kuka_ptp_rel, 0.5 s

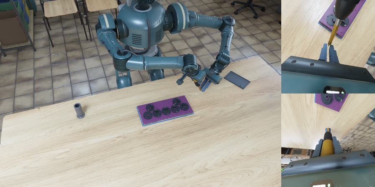R joints 97 -1 -91 70 -64 68 -53, 435 175 223, -17 47 -87, -87 -49 -10, 30. L joints 45 77 -58 116 96 -58 141, 405 261 89, 18 -49 -86, -94 -34 0, 9. Torso joints 343. Base. Camera 1074 -352 1031, -61 20 -77, 31 95 1

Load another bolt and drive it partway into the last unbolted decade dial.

R: PTP_REL {A1 0.00, A2 0.02, A3 0.01, A4 0.06, A5 -0.03, A6 -0.01, A7 0.04}
R: GRIP(0.0)
L: PTP_REL {A1 0.12, A2 1.03, A3 0.43, A4 0.11, A5 1.18, A6 -0.31, A7 -0.83}
L: GRIP(14.6)
